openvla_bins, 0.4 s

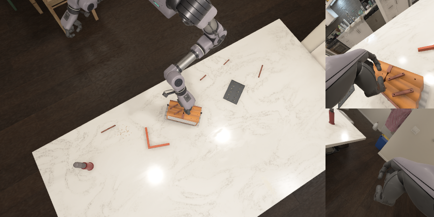R -503 -435 1273, 0 28 96, -75 63 -18, 8, tips 15 30 108, 22 63 109, 5 44 74, -11 40 66, -27 38 60. L 122 -2 1267, -1 30 96, -67 -71 21, 6, tips 16 -31 108, 22 -62 109, 5 -44 74, -11 -40 66, -27 -37 59. Base. Camera 1358, 0 -29 -96

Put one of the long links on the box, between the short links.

128 128 128 128 128 128 21 128 128 128 128 128 128 128 128 128 128 128 128 128 128 128 128 128 128 128 128 128 17 128 128 128 128 128 128 128 128 128 128 128 128 128 128 128 102 142 156
